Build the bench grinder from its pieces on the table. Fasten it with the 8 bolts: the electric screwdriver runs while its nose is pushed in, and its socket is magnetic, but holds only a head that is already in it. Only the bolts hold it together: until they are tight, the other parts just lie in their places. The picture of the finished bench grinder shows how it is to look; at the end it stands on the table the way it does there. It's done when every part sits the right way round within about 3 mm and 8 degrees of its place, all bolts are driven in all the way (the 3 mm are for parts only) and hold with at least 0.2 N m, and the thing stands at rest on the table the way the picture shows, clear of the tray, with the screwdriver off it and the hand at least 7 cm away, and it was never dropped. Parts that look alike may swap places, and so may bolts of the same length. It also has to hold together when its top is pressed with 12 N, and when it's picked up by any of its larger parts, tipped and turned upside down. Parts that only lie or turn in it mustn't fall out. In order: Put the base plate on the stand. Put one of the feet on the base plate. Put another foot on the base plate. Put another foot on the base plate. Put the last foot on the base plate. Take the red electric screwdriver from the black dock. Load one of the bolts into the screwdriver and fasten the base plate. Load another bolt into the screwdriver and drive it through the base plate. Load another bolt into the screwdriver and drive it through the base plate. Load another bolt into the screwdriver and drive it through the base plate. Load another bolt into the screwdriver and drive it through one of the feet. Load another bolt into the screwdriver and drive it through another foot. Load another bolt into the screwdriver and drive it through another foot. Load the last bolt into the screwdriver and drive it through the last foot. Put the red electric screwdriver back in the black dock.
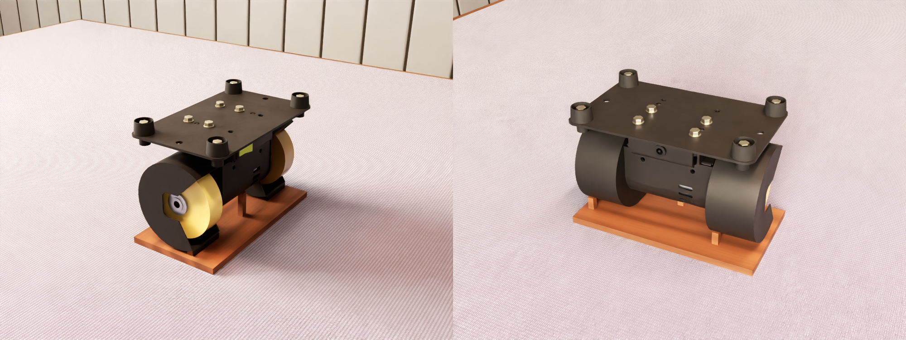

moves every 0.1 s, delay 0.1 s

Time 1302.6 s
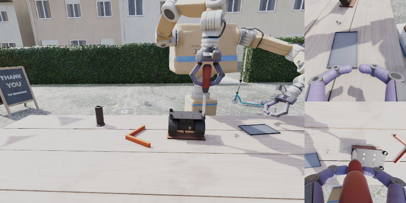C516 R553534406498600502400498508023t500479630i500519630e526452452 L648578439430571488486504599012t500515630i500486631e715504496

R499500502
R499500503
R498500503
R498499502
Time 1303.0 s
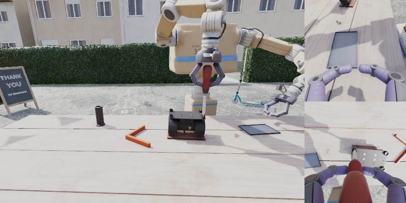C516 R553534407498600502400498508023t500479630i500519630e526452452 L648578439430571488486504599012t500515630i500486631e715504496

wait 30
Ri500478487
hold
hold
hold
hold
hold
hold
hold
hold
hold
hold
hold
hold
hold
hold
hold
hold
hold
R498500502
R498501501
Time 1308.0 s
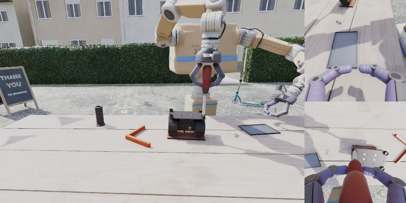C516 R553535406498600502400498508023t500479630i500519630e526452452 L648578439430571488486504599012t500515630i500486631e715504496

R498501501
hold
R498500502
R499501502
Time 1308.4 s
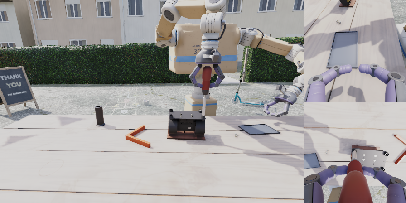C516 R553536406498600502400498508023t500479630i500519630e526453452 L648578439430571488486504599012t500515630i500486631e715504496

hold
R499500503
hold
hold
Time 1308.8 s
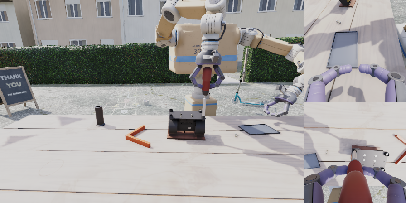C516 R553536406498600502400498508023t500479630i500519630e526453452 L648578439430571488486504599012t500515630i500486631e715504496

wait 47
R498501502
R499502501
R499503501
R499503502
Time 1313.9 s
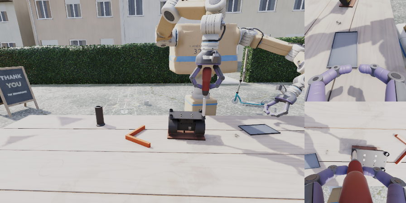C516 R553537406498600502400498508023t500479630i500519630e526453451 L648578439430571488486504599012t500515630i500486631e715504496

hold
R498502502
R498503502
R498504502
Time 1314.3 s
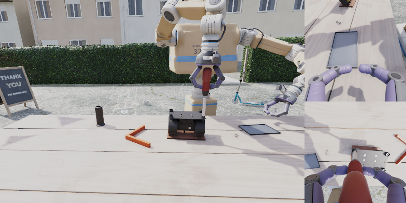C516 R553537406498600502400498508023t500479630i500519630e526454451 L648578439430571488486504599012t500515630i500486631e715504496

R498505502
R498505503
R498505502
R498506501
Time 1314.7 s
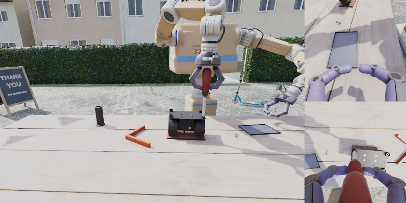C516 R553538406498600502400498508023t500479629i500519629e525454451 L648578439430571488486504599012t500515630i500486631e715504496

R499507502
R499508502500500500500
Ri500479489
hold
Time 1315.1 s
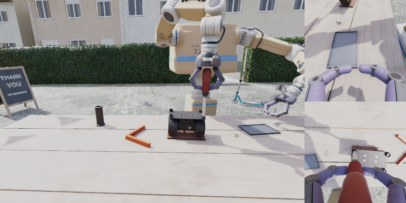C516 R553538406498600502400498509024t500479628i500519628e525454451 L648578439430571488486504599012t500515630i500486631e714504496

hold
R499507501
hold
R498507502
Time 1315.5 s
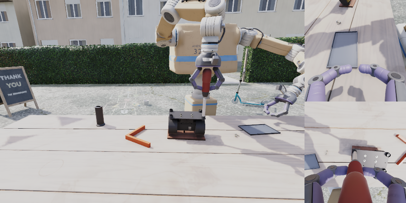C516 R553538406498600502400498509024t500479628i500519628e526455451 L648578439430571488486504599012t500515630i500486631e714504495

hold
R498507502
hold
R499508502
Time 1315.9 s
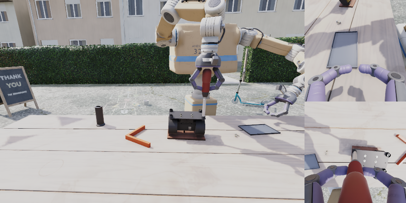C516 R553538406498600502400498509024t500479628i500519628e525455451 L648578439430571488486504599012t500515630i500486631e714504495

hold
R499508502500500500500
hold
hold
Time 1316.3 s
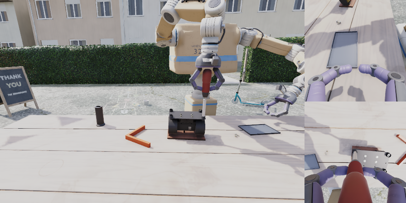C516 R553539406498600502400498509024t500479628i500520628e525455451 L648578439430571488486504599012t500515630i500486631e714504495

hold
R498508502
hold
hold
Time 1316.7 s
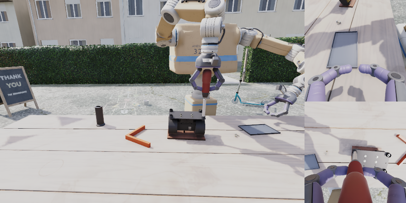C516 R553539406498600501400498509024t500479628i500520628e525455451 L648578439430571488486504599012t500515630i500486631e714504495

hold
hold
hold
hold
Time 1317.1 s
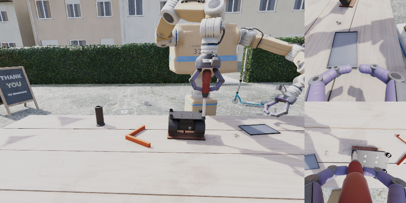C516 R553539406498600501400498508024t500479628i500520628e525455451 L648578439430571488486504599012t500515630i500486631e714504495

hold
hold
hold
hold
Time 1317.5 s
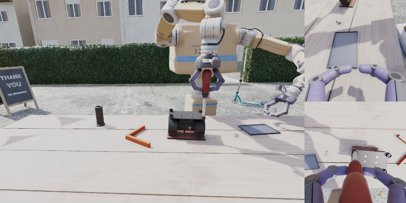C516 R553539406498600501400498508024t500479628i500520628e525455451 L648578439430571488486504599012t500515630i500486631e714504495

hold
hold
hold
hold
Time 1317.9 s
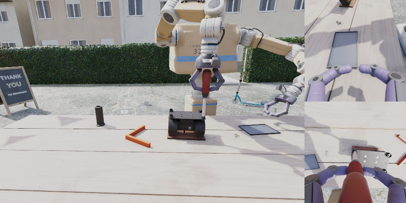C516 R553539406498600501400498509024t500479628i500520628e525455451 L648578439430571488486504599012t500515630i500486631e714504495

hold
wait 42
R498503502
R498499502
R498491502
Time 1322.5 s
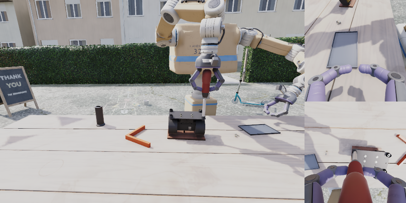C516 R553539406498600502400498508024t500479629i500520628e525455451 L648578439430571488486504599012t500515630i500486631e714504496

R498482502
R498475501i500478488
R497472502
R498479502
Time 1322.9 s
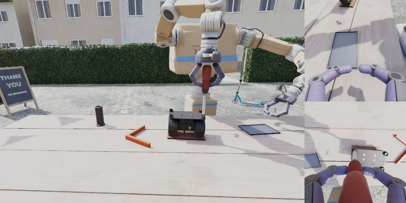C516 R552531406498600502400498508023t500479630i500519629e526449453 L648578439430571488486504599012t500515630i500486631e715504496

R498486502
R498493502
hold
hold
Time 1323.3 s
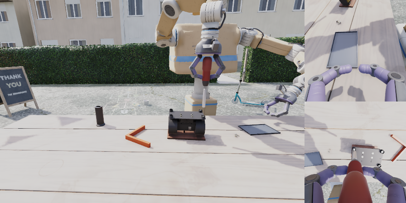C516 R552527406498600502400498509023t500479630i500519630e527448454 L648578439430571488486504599012t500515630i500486631e715504496

hold
hold
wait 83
B499493494
B498479482
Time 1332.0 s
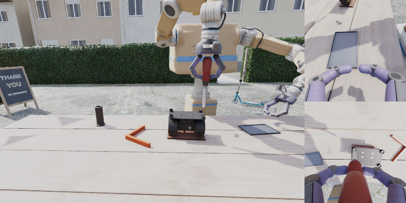C516 R551527406498600502400498509023t500479630i500519630e525448454 L647579439430570488487504599012t500515630i500486631e713504495

B496465470
B494454461
B494450457
B495453460
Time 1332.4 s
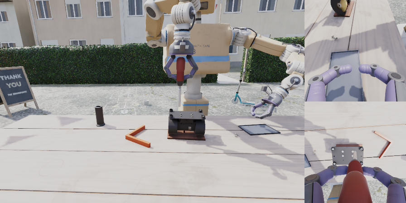C516 R517527412499600502402498520023t500479630i500519630e497448462 L616578434429571496498504600012t500515630i500486631e690504482

B496464469
B497479482
hold
hold
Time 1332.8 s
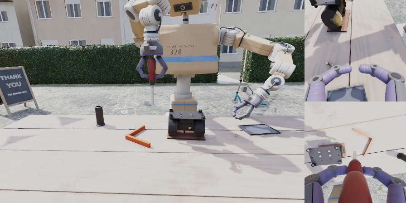C516 R500527417499600502403498526023t500479630i500519630e485448468 L601578433429571500504504600012t500515630i500486631e677504477

hold
hold
hold
hold
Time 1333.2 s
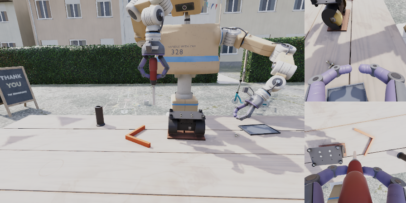C516 R501527417499600502403498526023t500479630i500519630e484448468 L601578433429571500504504600012t500515630i500486631e677504477

hold
hold
hold
hold
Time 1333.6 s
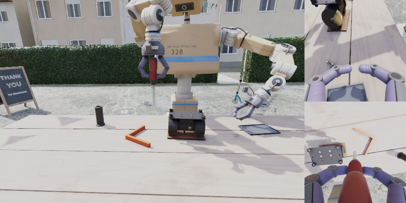C516 R501527417498600502403498526023t500479630i500519630e485448468 L601578433429571500504504600012t500515630i500486631e677504477

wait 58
Ri500478487
hold
hold
hold
hold
hold
hold
hold
hold
hold
hold
R499499504500500499500 L499498502498502499500
R499499507499499497500 L498497504495505499500t500499500i500501500
R500500510499499493500 L499496508489512498500
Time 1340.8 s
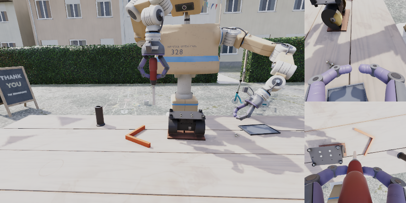C516 R501527417499600502403499526023t500479630i500519630e482447469 L601578433430571500506506600012t500515630i500486631e677504477

R501500515498498490500 L500494512483519496500
R502502519498497487500 L500493514478525495500t500499500i500502499
R504502521498497484500 L498492516475530494500t500497498i500505497
R504503523497497482500 L498492517474532494500t500495498i500508496
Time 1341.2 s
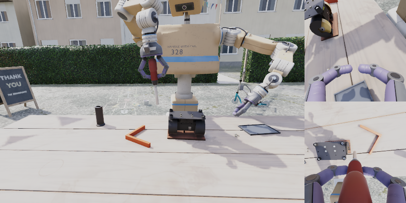C516 R503528423515599499404515522023t500479630i500519630e462449472 L601576438434575501537532587009t500514630i500487630e679500478

R504503524497496482500 L498492517474533494500t500500501i500499501
R504504524498496482500 L498492517475534494500
R504505522498496482500 L499492515475534494500
R505506519497496482500 L499494511476534494500
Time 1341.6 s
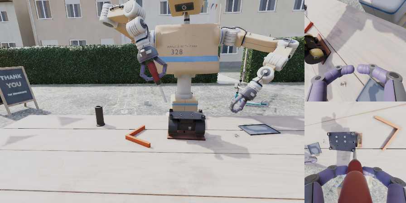C516 R506530433541591496410541516023t500479630i500519630e442458481 L601573445441581502575553540007t500512630i500489630e681496478

R507508518497496482500 L498496506477535494500e494491489
R508509516498497483500 L497497500479536494500
R508508514498497485500 L497497495480537494500
R506506510499498489500 L496499492480538494500
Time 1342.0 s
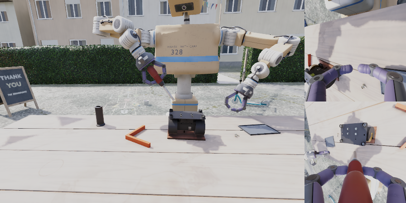C516 R510534440562578494423563509023t500479630i500519630e431469489 L600572447449586502584550477009t500513630i500487631e678493473

R503503506499499493500 L495500491480537494500
R502501503 L495499490480538494500
R501500502500499499500 L496499490481537494500
L496500489482539494500e481490483
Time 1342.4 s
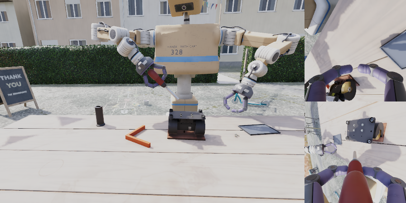C516 R512536441569572494428569507023t500479630i500519630e430472490 L599573442458591502557528423009t500513630i500487631e671491466

L496501489484539495500
L497502487485539495500
L497502486486540494500
L497502486487541494500
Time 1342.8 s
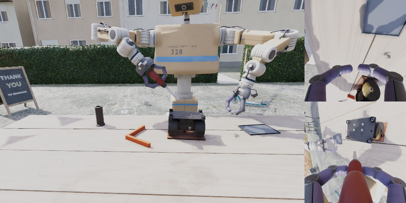C516 R512536441569572495428569506023t500479630i500519630e430472490 L597574437466594503503504400009t500513630i500487631e662487460

L497503487487540494500
L498503485487540494500
L499502484488540495500e474489488
L498503484489540495500
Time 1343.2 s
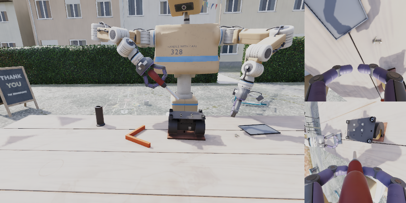C516 R512536441569572495428569506023t500479630i500519630e430472490 L596576429476597503445489417009t500513630i500487631e652483455

L498504484490541495500
L498505485492542494500
L498503485493542494500
L499503486494542494500
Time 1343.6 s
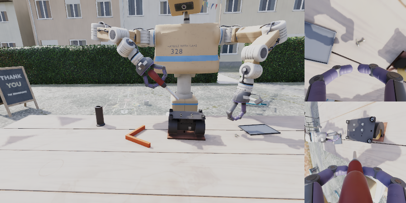C516 R512536441569572495428569506023t500479630i500519630e430471490 L595579422485599502406487468009t500513630i500487631e639480451

L498503487494541495500
L498505487495541495500e471505497
L499507488496540494500
L499508491497535495500e472511500
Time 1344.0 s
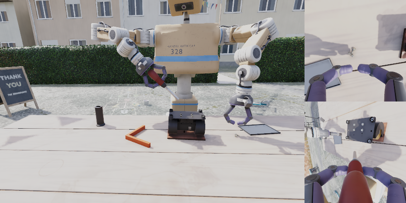C516 R511536442569572495428569506023t500479630i500519630e430472490 L595581415495600501405494531009t500513630i500487631e626480450

L498508492498527496500
L499509497499518498500
L500507499499509499500
L501503500499503500500
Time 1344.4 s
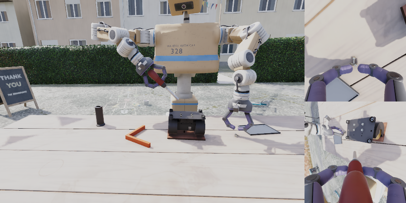C516 R511536442569572495428569506023t500479630i500519630e430471490 L593585412500600500422500562009t500513630i500487631e619484451

hold
L502499502500500500500
hold
L501499502
hold
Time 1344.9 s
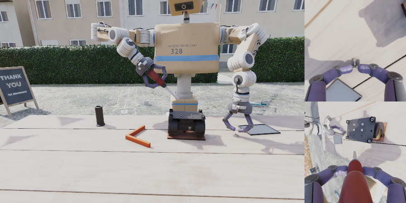C516 R511536441569572495428569506023t500479630i500519630e430471490 L593586411500600500423500563009t500513630i500487631e619484451

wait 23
L501499502t500499499i500501499
L501503502t500499500i500501500
L502507502
L502508503t500498499i500504499
L502508503t500495497i500508496
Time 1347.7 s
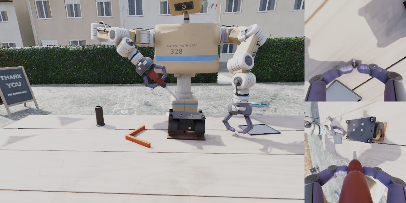C516 R511536441569572495428569506023t500479630i500519630e430471490 L594589412500600500423500563007t500512630i500488630e618487451

L502507502t500493496i500510494
L502505501t500501501i500498501
L501503502
L501502502
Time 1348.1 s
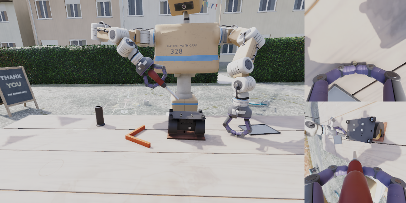C516 R511536441569572495428569506023t500479630i500519630e430471490 L594592412500600500423500563000t500509628i500493628e617489452

L500501500
L498500499i500499501
L497500498
L497498497
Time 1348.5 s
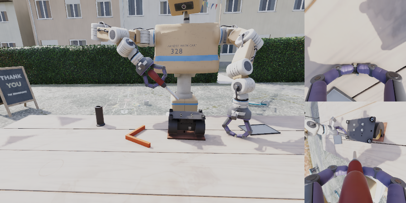C516 R512536442569572495428569506023t500479630i500519630e430471490 L593593411500600500423500563005t500511630i500489630e615491452

L499493499
L501488502t500501500
L503488502
L504491503i500499500
